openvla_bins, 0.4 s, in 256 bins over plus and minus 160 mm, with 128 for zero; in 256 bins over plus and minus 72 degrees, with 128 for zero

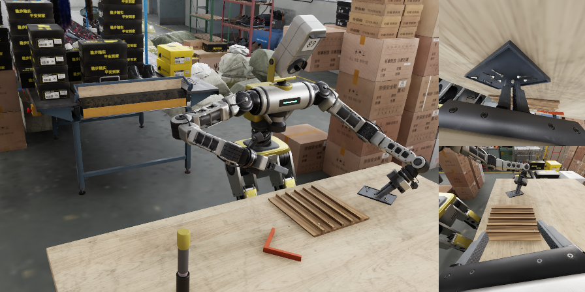R 199 80 1503, 75 28 59, 57 16 -80, 100. L 705 214 1815, -71 65 29, -2 39 -92, 6. Base. Camera 897, 5 -92 -39

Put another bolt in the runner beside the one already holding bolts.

128 128 128 128 128 128 232 128 121 125 127 128 128 0 128 128 128
